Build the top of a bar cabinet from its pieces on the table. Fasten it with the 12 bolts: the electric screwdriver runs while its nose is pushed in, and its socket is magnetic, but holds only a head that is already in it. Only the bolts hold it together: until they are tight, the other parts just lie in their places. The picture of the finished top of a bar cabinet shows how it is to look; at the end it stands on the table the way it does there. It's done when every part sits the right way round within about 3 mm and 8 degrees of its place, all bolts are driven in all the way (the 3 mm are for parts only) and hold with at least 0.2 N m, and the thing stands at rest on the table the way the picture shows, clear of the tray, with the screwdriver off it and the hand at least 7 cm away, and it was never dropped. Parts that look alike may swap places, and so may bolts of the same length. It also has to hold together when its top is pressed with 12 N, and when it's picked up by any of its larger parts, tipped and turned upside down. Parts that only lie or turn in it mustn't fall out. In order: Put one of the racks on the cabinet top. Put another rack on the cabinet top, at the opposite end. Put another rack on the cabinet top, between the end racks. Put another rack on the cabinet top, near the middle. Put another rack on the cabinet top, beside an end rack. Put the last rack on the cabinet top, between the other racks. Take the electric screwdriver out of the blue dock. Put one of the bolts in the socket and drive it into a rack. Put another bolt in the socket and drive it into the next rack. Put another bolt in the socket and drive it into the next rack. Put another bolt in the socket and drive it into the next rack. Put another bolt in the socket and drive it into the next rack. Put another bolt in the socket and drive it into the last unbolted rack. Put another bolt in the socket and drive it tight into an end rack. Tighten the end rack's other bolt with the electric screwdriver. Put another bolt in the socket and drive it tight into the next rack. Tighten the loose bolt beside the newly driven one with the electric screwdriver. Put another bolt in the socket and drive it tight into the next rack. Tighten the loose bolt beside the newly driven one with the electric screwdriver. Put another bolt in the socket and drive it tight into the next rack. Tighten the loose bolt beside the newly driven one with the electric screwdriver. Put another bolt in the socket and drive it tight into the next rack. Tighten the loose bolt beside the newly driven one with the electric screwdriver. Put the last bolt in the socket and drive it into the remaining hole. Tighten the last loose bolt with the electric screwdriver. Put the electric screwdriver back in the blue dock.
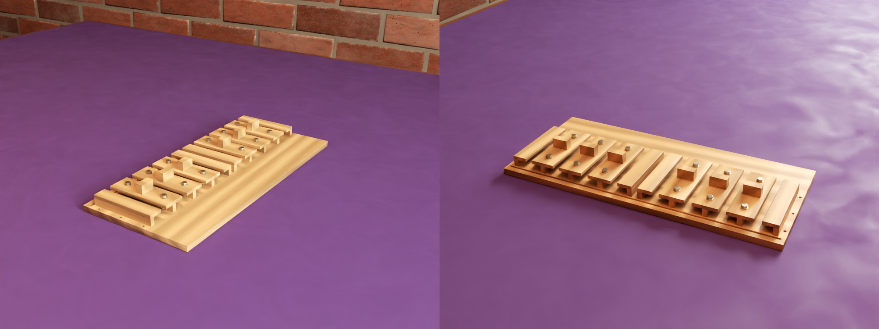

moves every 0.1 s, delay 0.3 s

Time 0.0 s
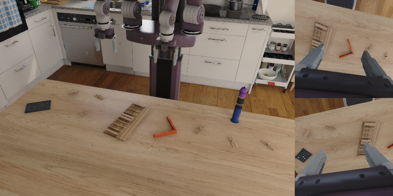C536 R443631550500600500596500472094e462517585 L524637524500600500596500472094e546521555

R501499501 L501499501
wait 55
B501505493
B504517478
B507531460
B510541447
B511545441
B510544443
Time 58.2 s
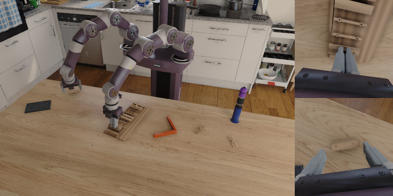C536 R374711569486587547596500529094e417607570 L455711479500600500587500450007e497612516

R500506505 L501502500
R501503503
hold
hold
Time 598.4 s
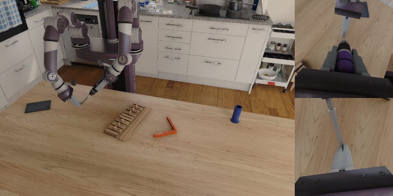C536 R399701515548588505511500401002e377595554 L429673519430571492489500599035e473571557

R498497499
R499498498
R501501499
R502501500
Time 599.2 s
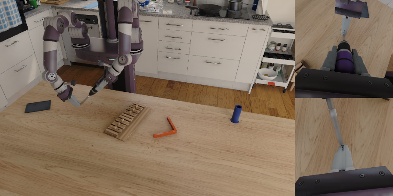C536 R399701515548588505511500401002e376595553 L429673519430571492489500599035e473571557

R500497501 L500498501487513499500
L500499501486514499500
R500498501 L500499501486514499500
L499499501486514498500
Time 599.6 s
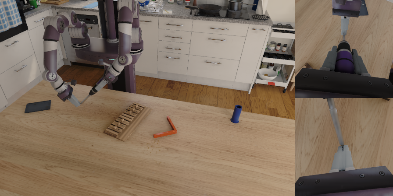C536 R399701515548588505511500401002e376595554 L429672519430571492501512599035e474571558

L499499501486514498500
L499499502486514499500
L499499501486514499500
L499499501486514499500
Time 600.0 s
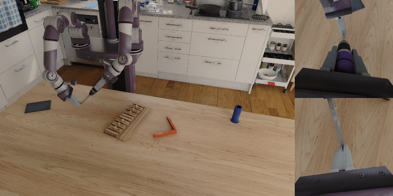C536 R399701515548588505511500401002e376595554 L429672519430571492522532592035e474572559

L499499501486514499500
L499499501487513499500
L499499501491509499500
hold
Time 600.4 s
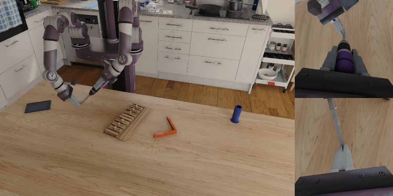C536 R399701515548588505511500401002e376595554 L429672518430570492540549577035e474573560

hold
hold
hold
hold
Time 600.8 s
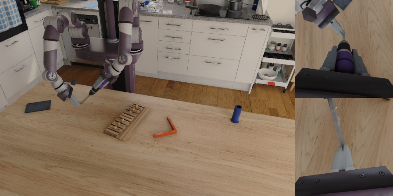C536 R399701515548588505511500401002e376595554 L429672518430571492547555570035e474573561

hold
L500499501498503500500
L500499501493508499500
L500500501489511499500
L499500502488512499500
L499499502488512499500
L499499501488512498500
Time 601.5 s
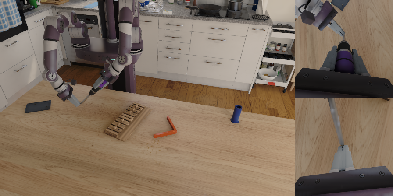C536 R399701515548588505511500401002e376595554 L429672518430571492553560559035e474574561

L499499501488513498500
L499499502488513499500
R501499501 L499499501487512499500
L499499501488512499500
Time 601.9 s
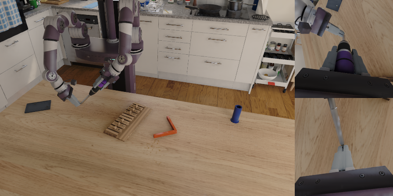C536 R399701515548588505511500401002e376595554 L429672518430571492564567537035e474574562

L499499501491510499500
L499499501495505500500
hold
hold
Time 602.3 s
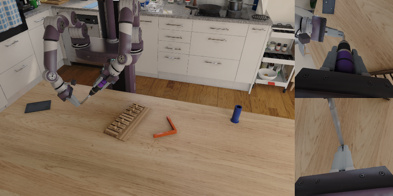C536 R399701515548588505511500401002e376595554 L429672518430571492570570514035e474575563

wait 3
L499499502503497501500
L499499502509491501500
L499499502513487502500
L499499501514486502500
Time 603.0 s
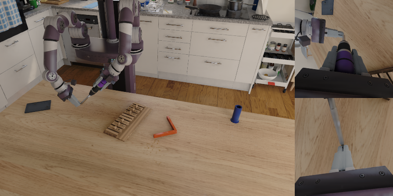C536 R399701515548588505511500401002e376595554 L429672518430571492570570513035e474575564

L499499501514486502500
L499499501515485502500
L500499501515485502500
R500498501 L500499501514485502500
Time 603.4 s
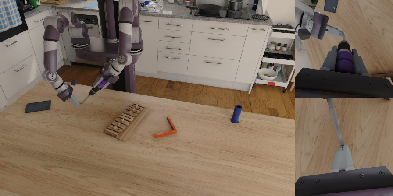C536 R399701515548588505511500401002e376595554 L429672518430571492564567537035e474574562

L500499501514485502500
L500499501514486502500
R501499501 L500499501511489501500
hold
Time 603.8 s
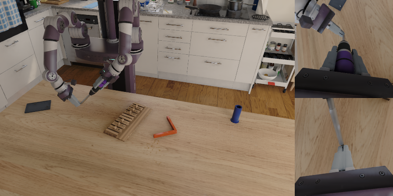C536 R399701515548588505511500401002e376595554 L429672519430571492551558563035e474573561

hold
L500498501500500501500
hold
hold
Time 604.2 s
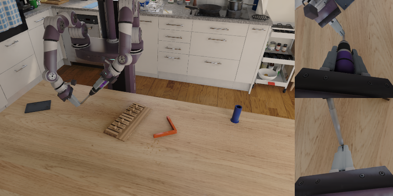C536 R399701515548588505511500401002e376595554 L429672519430571492542550576035e474573560

R500498501
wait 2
R498500502
R496501502
R493503501
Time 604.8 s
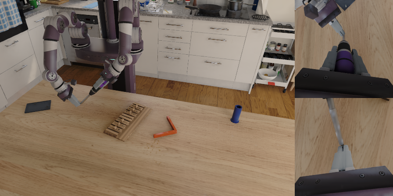C536 R399700515548588505511500401002e376595554 L429672519429570492542550576035e474573560

R491504501 L500499501500499500500
R492503501 L500498501503497500500
R495502501 L500498501506494501500
L500498501509490502500
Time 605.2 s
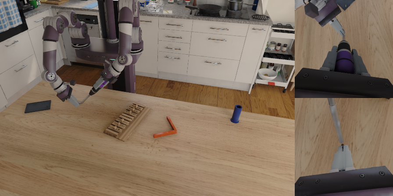C536 R397702515548587505511500401002e375596553 L429673519430571492542550576035e474573560

L500498501513487502500
L500498502515485502500
L500499502516484502500
R499499501 L500498501516483502500
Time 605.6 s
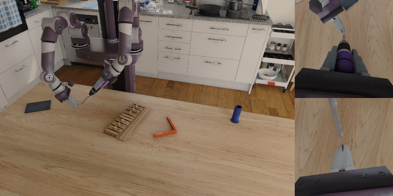C536 R395703515548588505511500401002e374596553 L429673519430571492532542585035e474572559

L500498501516484502500
L500499501516485502500
L500499502514486502500
L500498502510489502500
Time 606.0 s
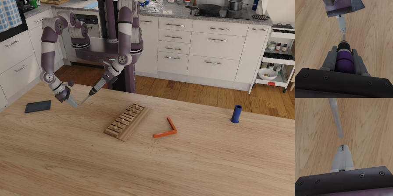C536 R395703515548588505511500401002e374596553 L429673519430571492509520597035e473572558

L500498502507493501500
hold
L500498501501499501500
hold
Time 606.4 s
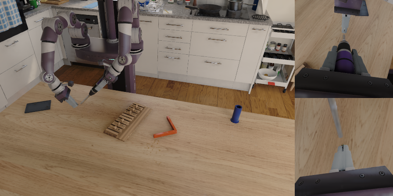C536 R395703515548588505511500401002e374596553 L429673519430571492491502600035e473571557

hold
hold
hold
R496501502501502501500
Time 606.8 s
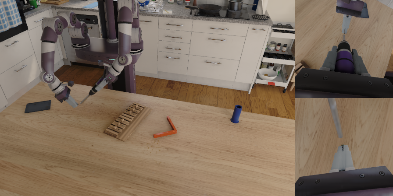C536 R395703515548588505511500401002e374596553 L429673519430571492489500599035e473571557

R489504503502506502500
R477505506506514504500
R464505510511523507500
R455504513515531510500
R452503514517537512500
R452501514517540513500
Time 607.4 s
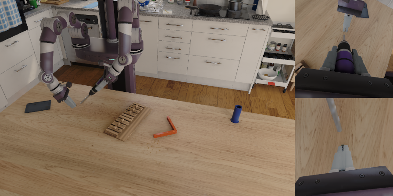C536 R388704517545589504496506400002e369596554 L429673519429570492489500599035e473571557

R452500514515542513500
R452500514514543513500
R452501514513543513500
R452501513511543513500
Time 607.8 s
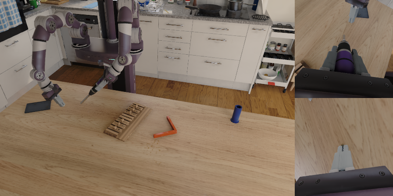C536 R368706522533594505444524421002e361594557 L429673519430571492489500599035e473571557

R452501513509543514500
R455503513507541513500
R460505511506538512500
R470510508504529509500
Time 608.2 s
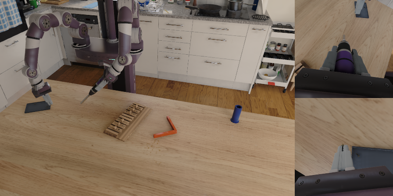C536 R348706527519598505406520474002e353592560 L429673519430571492489500599035e473571557

R482516505502518506500 L501499501
R492517502500509504500
R498514501
R500507500
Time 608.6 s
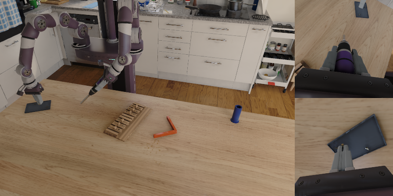C536 R333710531508600505403507522002e348596561 L429673519430571492489500599035e473571557

R501502501500500500500
hold
R500499501
hold
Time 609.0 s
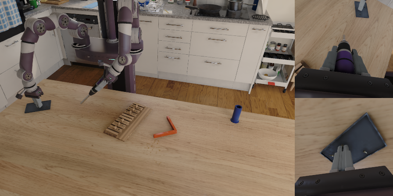C536 R332715531506600505404504527002e348599560 L429673519430571492489500599035e473571557

hold
R501500501
R501502501
R500503500
R500503500
R500503501
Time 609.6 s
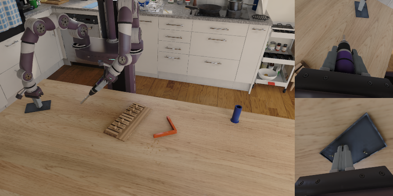C536 R332716532506600505404505527002e347600560 L429673519430571492489500599035e473571557

R501503501
R501499501
hold
hold
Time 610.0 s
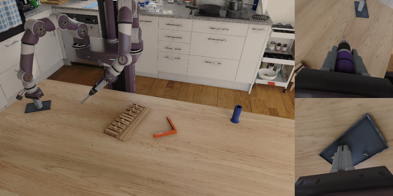C536 R331717531506600505404505527002e347601560 L429673519430571492489500599035e473571557

hold
hold
hold
hold
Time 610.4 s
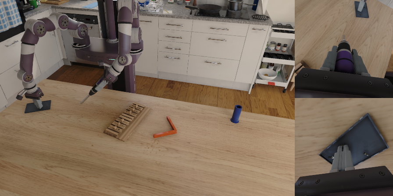C536 R332717531506600505404505527002e347601560 L429673519430571492489500599035e473571557

hold
R500498501
R500498501500500500514
R501498501500500500507
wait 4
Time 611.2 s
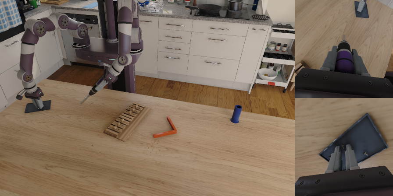C536 R332717532506600505404505527007e347600560 L429673519430571492489500599035e473571557

R500498501
R500496501
R501492501
R501490501
R501489501
R500490501
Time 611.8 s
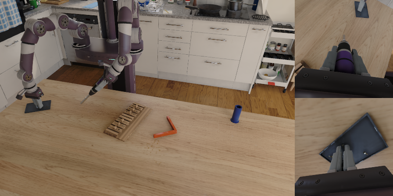C536 R332716532506600505404505527007e348599560 L429673519430571492489500599035e473571557

R500493501
R500496501
hold
hold
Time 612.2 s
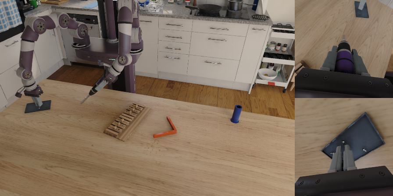C536 R332712532506600505404505527007e348596561 L429673519430571492489500599035e473571557

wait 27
R501500501500499500500
R500503501500496500500
R500506501500493500500
R499508502499491500500
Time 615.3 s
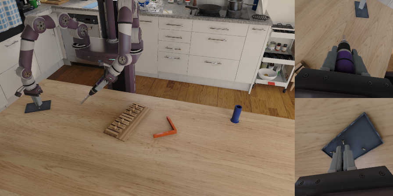C536 R332712532506600505404505527007e348596561 L429673519430571492489500599035e473571557

R499508502499492500500
R500507501500495500500
R501505501
R501503501500499500500
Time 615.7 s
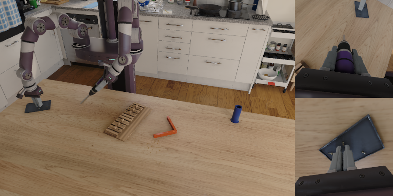C536 R331715532506600506401505516007e347599561 L429673519430571492489500599035e473571557

R501501501
hold
hold
hold
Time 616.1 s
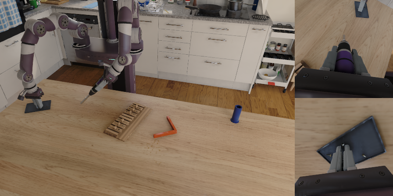C536 R331717532506600506401505514007e347601560 L429673519430571492489500599035e473571557

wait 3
R500499501500500500493
L503496501
L505494502
L505493502
L505494502
R501496500
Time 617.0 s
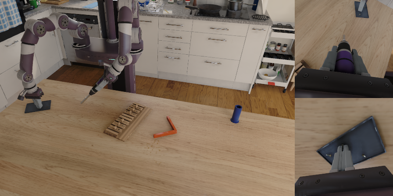C536 R331717532506600506401505514002e347601560 L430672519430571492489500599035e474571557

R501492500 L502497501
R503487500499498499500 L500499501
R506484499499495498500 L499500501
R513482498499489497500 L498502501
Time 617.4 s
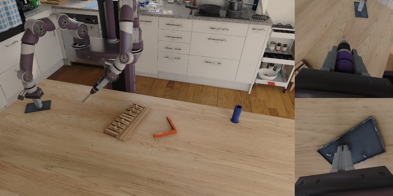C536 R331716532506600506401505514002e348600560 L431671520430571492489500599035e475570558

R520482497499483495500 L498502500
R528484496498477492500 L498501501
R535487493496471490500
R541491491494466489500 L501498501
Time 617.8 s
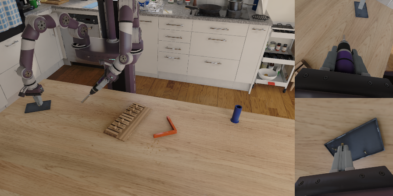C536 R336709531509599506400509498002e350594561 L430672519430571492489500599035e474571557

R546494490493463488500
R549496489491462487500
R549496488489461487500
R550496487488462487500
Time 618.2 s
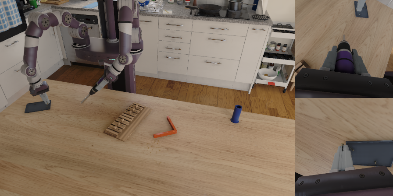C536 R353705527520598506414521452002e357591559 L430672519430571492489500599035e474571557

R551496487487463487500
R550496488486464487500
R546496488485466488500
R540496489486472489500
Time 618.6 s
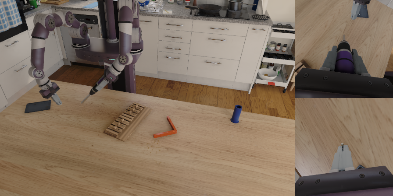C536 R373704522534594506457521412002e365593556 L430672519430571492489500599035e474571557

R534497492489477491500
R525497495491483493500
R517497496493489495500
R509498497496494497500
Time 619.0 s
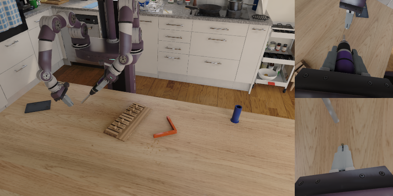C536 R391703517545589506500506400002e372595554 L430672519430571492489500599035e474571557

hold
hold
hold
hold
